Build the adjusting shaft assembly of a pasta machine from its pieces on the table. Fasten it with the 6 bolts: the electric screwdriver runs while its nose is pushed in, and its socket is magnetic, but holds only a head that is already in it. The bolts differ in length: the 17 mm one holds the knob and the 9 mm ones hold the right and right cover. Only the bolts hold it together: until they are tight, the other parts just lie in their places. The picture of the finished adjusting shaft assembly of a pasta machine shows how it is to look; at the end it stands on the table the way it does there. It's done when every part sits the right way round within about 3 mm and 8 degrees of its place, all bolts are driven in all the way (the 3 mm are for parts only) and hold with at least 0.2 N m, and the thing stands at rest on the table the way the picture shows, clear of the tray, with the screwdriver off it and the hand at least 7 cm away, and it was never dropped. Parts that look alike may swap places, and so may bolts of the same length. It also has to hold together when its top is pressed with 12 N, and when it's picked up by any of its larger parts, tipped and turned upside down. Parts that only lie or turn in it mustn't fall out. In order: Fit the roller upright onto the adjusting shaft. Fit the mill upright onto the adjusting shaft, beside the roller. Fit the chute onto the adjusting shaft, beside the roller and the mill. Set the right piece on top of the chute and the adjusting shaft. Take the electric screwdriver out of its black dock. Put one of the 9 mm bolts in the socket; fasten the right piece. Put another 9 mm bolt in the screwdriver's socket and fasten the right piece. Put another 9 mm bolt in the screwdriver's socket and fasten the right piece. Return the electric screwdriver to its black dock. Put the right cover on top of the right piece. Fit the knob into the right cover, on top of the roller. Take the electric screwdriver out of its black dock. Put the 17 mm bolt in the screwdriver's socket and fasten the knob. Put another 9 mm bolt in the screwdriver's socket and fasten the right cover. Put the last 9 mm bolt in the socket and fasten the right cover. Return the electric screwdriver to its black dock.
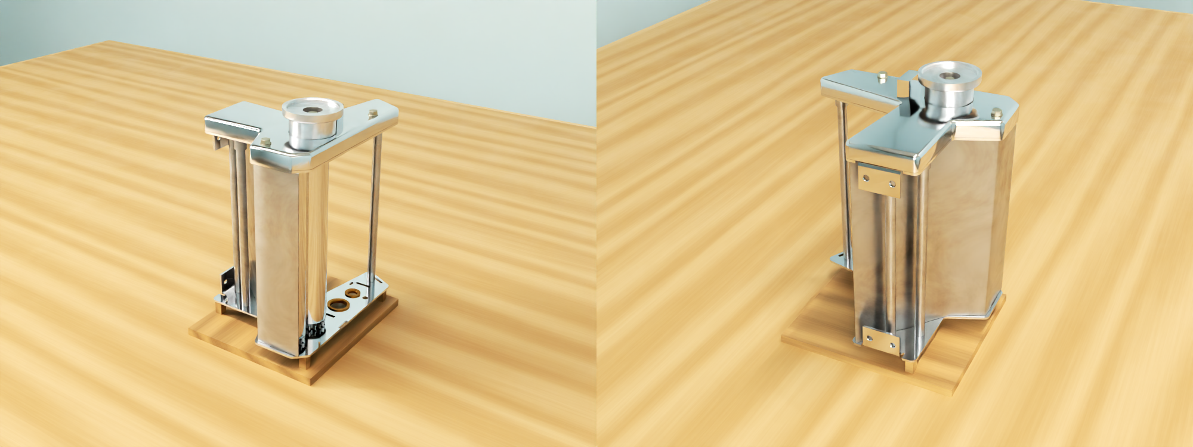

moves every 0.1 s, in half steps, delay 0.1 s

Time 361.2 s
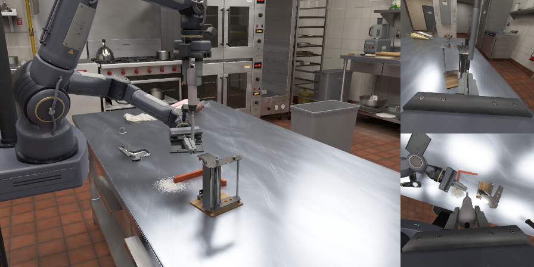C517 R493546520499600500579501438035e441470464 L493601521527521406404500473002e413563613

hold
hold
hold
hold
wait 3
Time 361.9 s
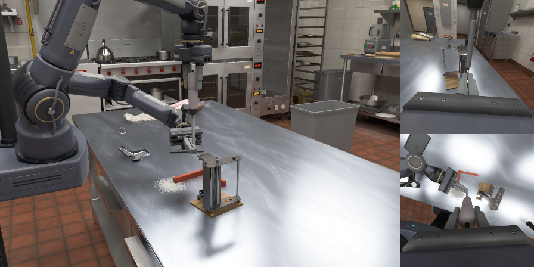C517 R494549521499600500579501439035e441471465 L493601521527520406404500472002e413564613

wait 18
R500502500
R502508502
R502510500
R498508500
R498504498
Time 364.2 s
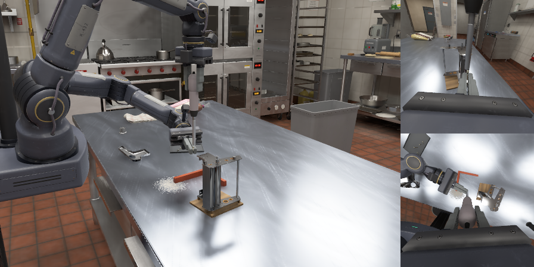C517 R494551521499600500579501439035e442471465 L493601521527520406404500472002e413564613

R498500500
hold
R498498500
hold
R496500498
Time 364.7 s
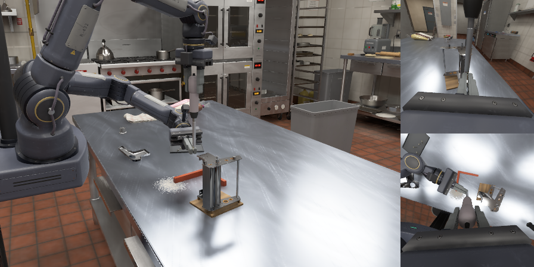C517 R494552521499600500579501439035e443471466 L493601521527520406404500472002e413564613

hold
hold
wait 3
R496498496
R489500493
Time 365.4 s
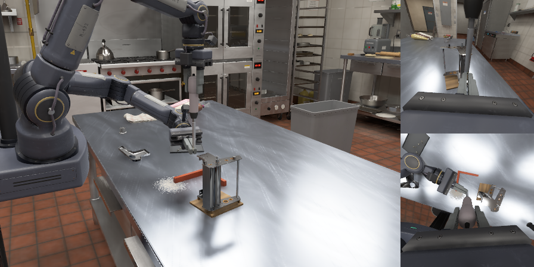C517 R494552521500600500579501439035e442471465 L493601521527520406404500472002e413564613

R490500495
R490498501
R496498506
R503498508
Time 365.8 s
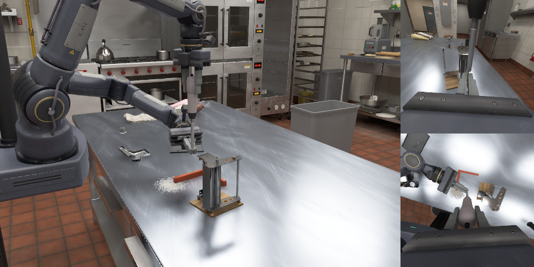C517 R493552521500600500579500439035e442471465 L493601521527521406404500472002e413564613

R506498504
R506500498
R502500494
R497498492
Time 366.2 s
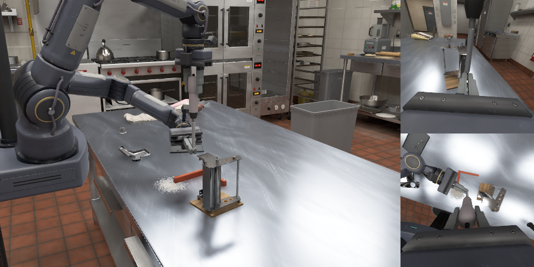C517 R494552521499600500579501439035e443471466 L493601521527521406404500472002e413564613

R493498492
R492498497
R494500500
R498500506
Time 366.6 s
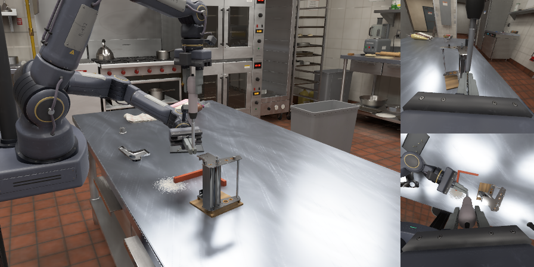C517 R493552520500600500579500439035e442471465 L493601521527521406404500472002e413564613

hold
R500498500
R498498496500522500500
R496500498500556500500
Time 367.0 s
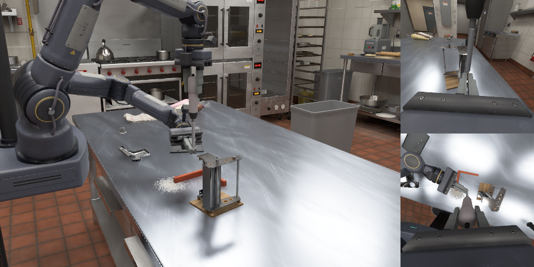C517 R494552521499600500579501438035e442471465 L493601521527521406404500472002e413564613

R496500500500580500500
R496500500500586500500
R496498500500586500500
R496498500500586500500
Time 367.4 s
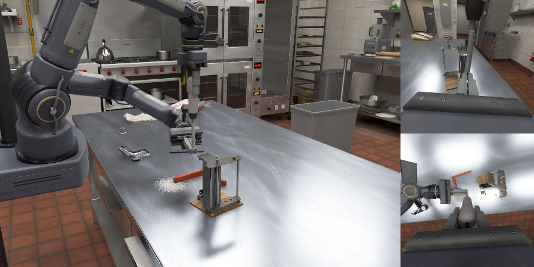C517 R493552521500600500535501406035e440470467 L493601521527520406404500472001e413564613

R496496502500588500500
R496496500500588502500
R496496500500562502500
R496498500500520500500
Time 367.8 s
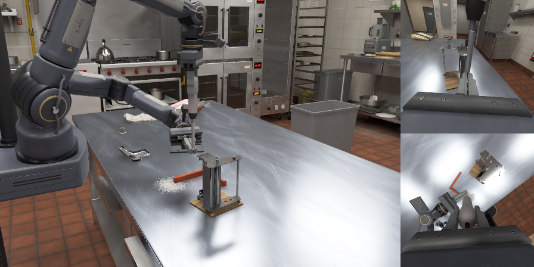C517 R493552521500600500474500403035e438469470 L493601521527520406404500472002e413564613

R496498498500488500500
R498498498500476502500
R500496498500482502500
R498498498500498502500
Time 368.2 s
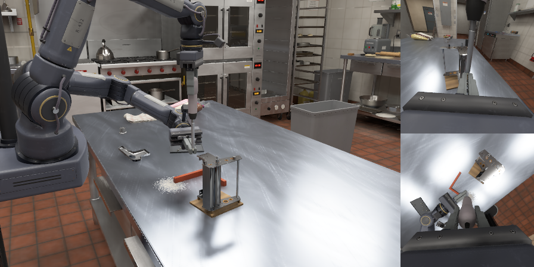C517 R493552521500600500480500402035e438469469 L493601521527520406404500472002e413564613

R496498498500506500500
hold
hold
hold
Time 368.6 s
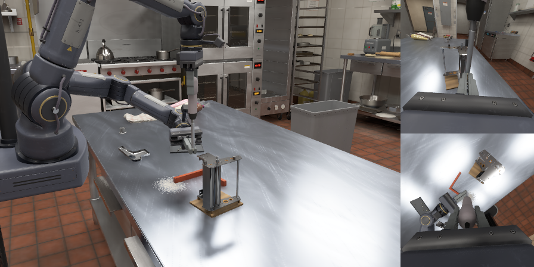C517 R493553521500600500479500402035e438469469 L493601521527520406404500472002e413564613

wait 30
L498498500500500500514
L498498500500500500508
hold
hold
hold
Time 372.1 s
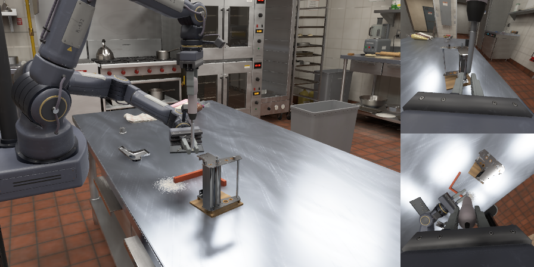C517 R493553521500600500479500402035e438469470 L493601521527520406404500472016e413564613

hold
R498494500 L498498502
R500478498 L494498524506500500500
R502456496 L488496555514500499500
R509440491 L487500579524500498500
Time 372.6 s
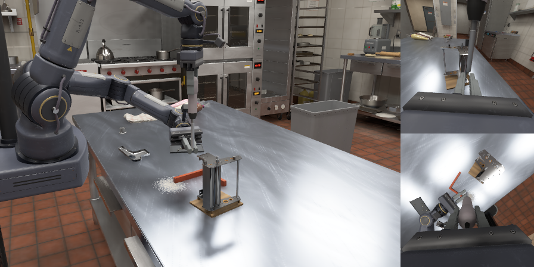C517 R493551521500600500479500402035e438469469 L493601522527521406404500472010e412563614

R519440483 L492508585532502498500
R538452469 L497514580538502499500
R551466458 L499514576540502499500
R565480450 L499514572540504499500
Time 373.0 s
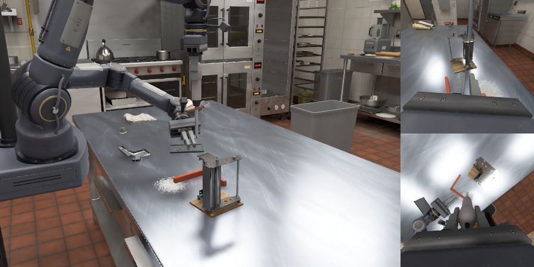C517 R498540517500600500479500402035e438469468 L492602539527540413404507473010e409550619

R572488445 L499514572538504499500
R578494441 L499512568538504501500
R576498441 L498510566538504501500
R570500443 L496510564540506501500
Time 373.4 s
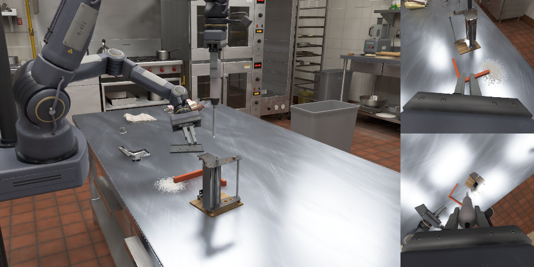C517 R512538506499600500479500402035e444472468 L492605554525562426403514479010e409536619

R559504452 L496510564538506501500
R545516461 L496510566540506501500
R530528472 L498510566540506501500
R515532485 L498510564538508503500
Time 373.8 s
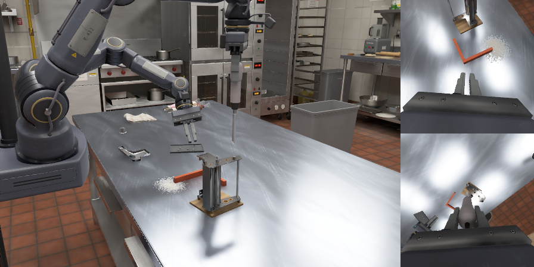C517 R525540496499600500478500402035e452478468 L492608568522581445403518487010e410525615

R504532496 L496508564538506503500
R498520500 L496508566538506503500e514476477
L496508566538508505500
L497508570538508505500
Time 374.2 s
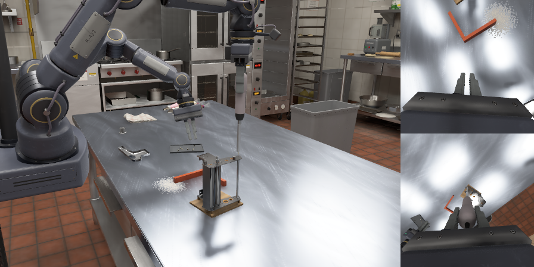C517 R528546494499600500479500402035e454479468 L492610581519593468402519497010e412518610

L497506568538508505500
L497504574538508505500
L495506577539508507500
L495506578539508507500
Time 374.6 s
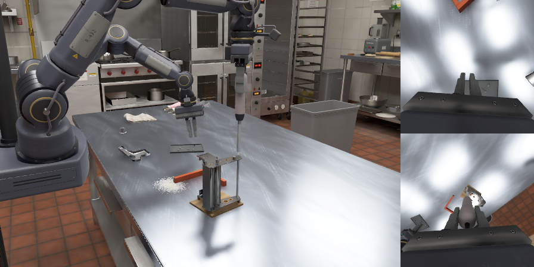C517 R528546494499600500479500402035e454479468 L492612596514599493401514507010e416514605

L495506578539508507500
L498506584537508508500
L497508580533506508500
L497516568526504506500
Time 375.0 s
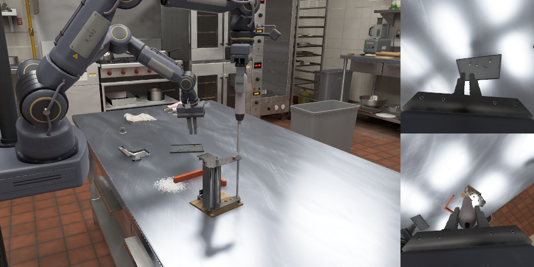C517 R528546494499600500479500402035e454479468 L492613615508597521401505516010e420515599

L497522550518504505500
L498518528
L497506510
hold
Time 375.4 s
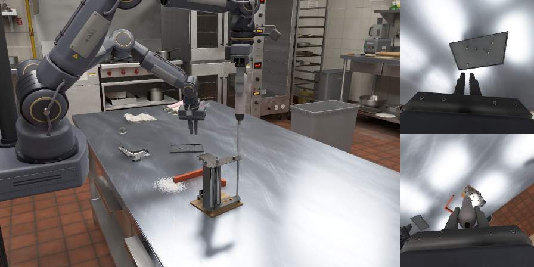C517 R528546494499600500479500402035e454479468 L492617624506595531402500519010e422519599

hold
hold
hold
hold
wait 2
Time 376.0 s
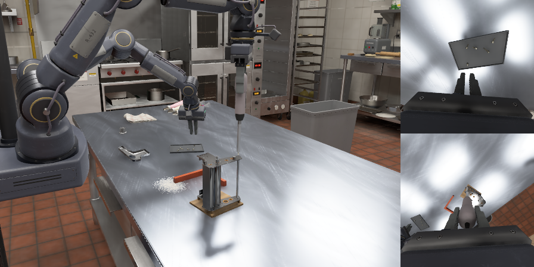C517 R528546494499600500479500402035e454479468 L492617624506595532402500519010e422519599

hold
hold
hold
hold
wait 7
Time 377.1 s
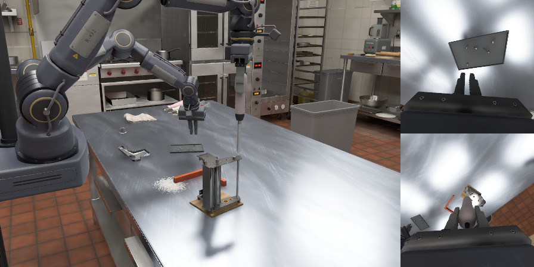C517 R528546494499600500479500402035e454479468 L492617624506595532402500519010e422519599

hold
hold
hold
hold
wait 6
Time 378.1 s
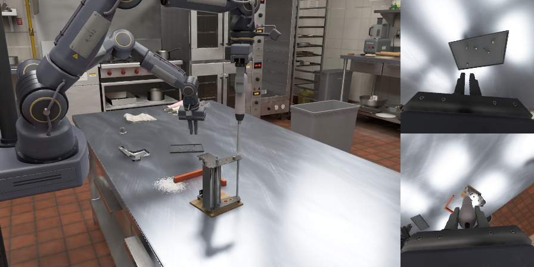C517 R528546494499600500479500402035e454479468 L492617624506595532402500519010e422519599

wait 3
R498498500
R498502500
R498502500
R498502500
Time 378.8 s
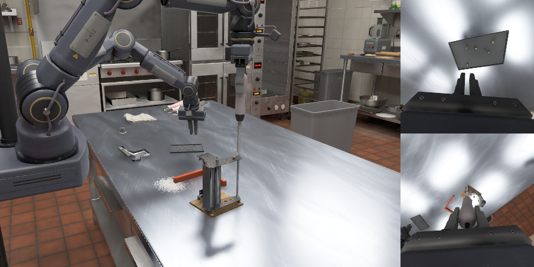C517 R528547494499600500479500402035e454479468 L492617624506595532402500519010e422519599

R498500500
hold
hold
R496496500
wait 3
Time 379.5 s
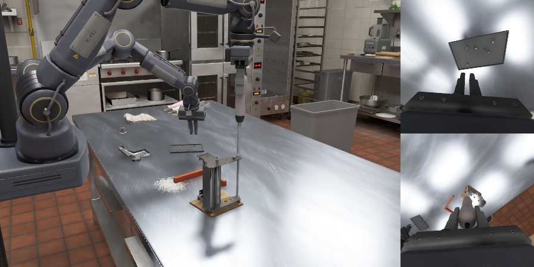C517 R528548494499600500479500402035e454479468 L492617624506595532402500519010e422519599

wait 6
R498498500
R498500500
hold
R496500500
R498500500
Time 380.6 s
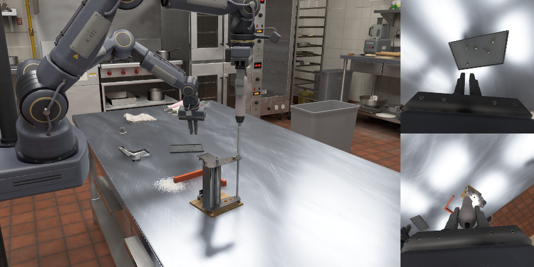C517 R528548494499600500479500402035e454479468 L492617624506595532402500519010e422519599

R498500500
R498500500
R496502502
R494502500
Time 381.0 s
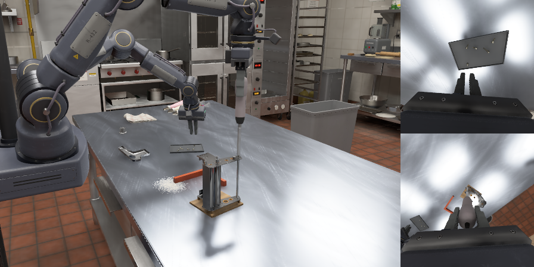C517 R528549494499600500479500402035e455480468 L492617624506595532402500519010e422519599

R494500498
R498500496
R502500496
R502500500
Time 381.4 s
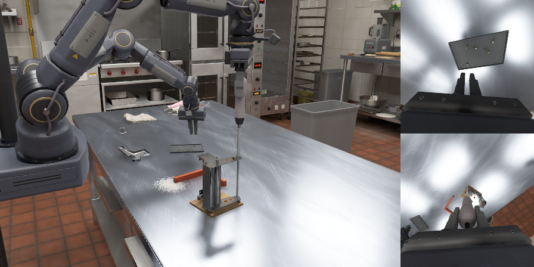C517 R528549494500600501479501402035e454479468 L492617624506595532402500519010e422519599

R498500504
R494500504
R492500501
R494498496
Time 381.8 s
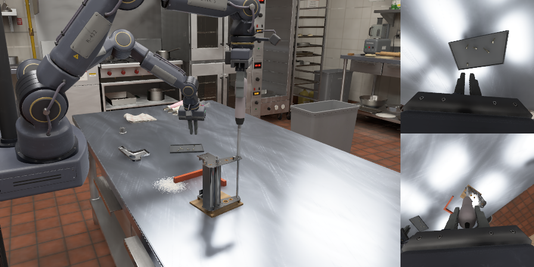C517 R528549495500600500478499402035e455480468 L492617624506595532402500519010e422519599

R498498494
R502500496
R502500500
R500500504
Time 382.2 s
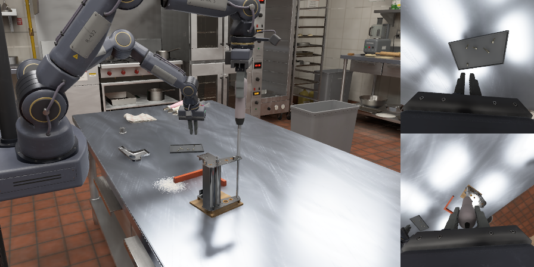C517 R528549494499600501479501402035e454479467 L492617624506595532402500519010e422519599

R496498506
R494498502
hold
R498498498
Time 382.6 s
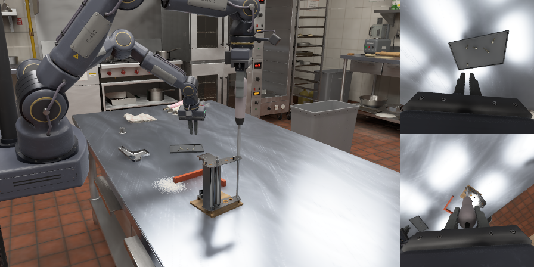C517 R528549495500600500478500402035e455480468 L492617624506595532402500519010e422519599

R498498498
hold
hold
hold
R498500500
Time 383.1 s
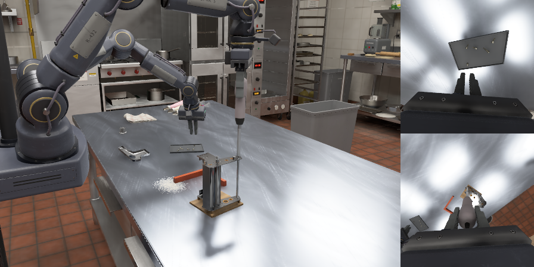C517 R528549494500600500479500402035e454479468 L492617624506595532402500519010e422519599

R498504500
R498506500
hold
R498506500
R498508500
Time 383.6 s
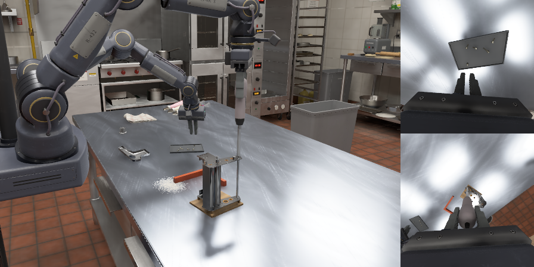C517 R528550494499600500479500402035e455480468 L492617624506595532402500519010e422519599

hold
hold
R498506498
R498508500
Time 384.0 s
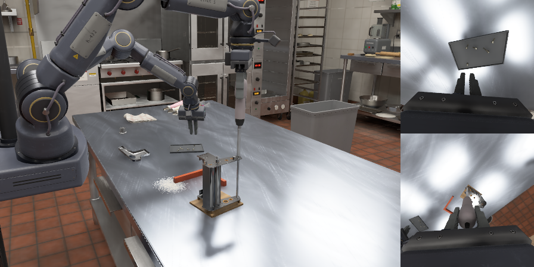C517 R528550494499600500479500402035e455480468 L492617624506595532402500519010e422519599

hold
hold
hold
R498508498
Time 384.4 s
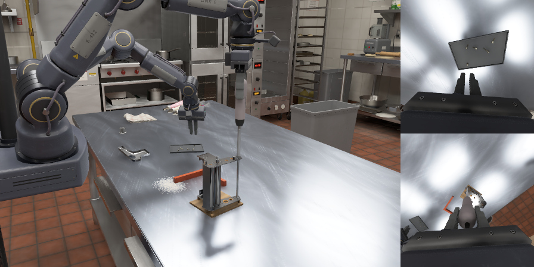C517 R528550494499600500479500402035e455480468 L492617624506595532402500519010e422519599

hold
hold
R498508500
hold
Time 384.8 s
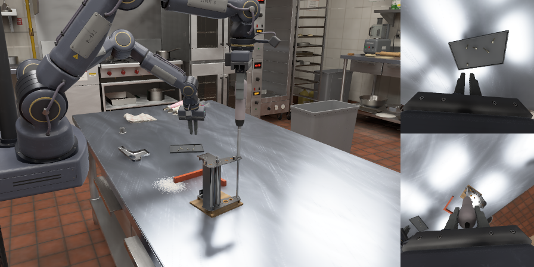C517 R528551494499600500479500402035e455480468 L492617624506595532402500519010e422519599

hold
hold
hold
R498508500
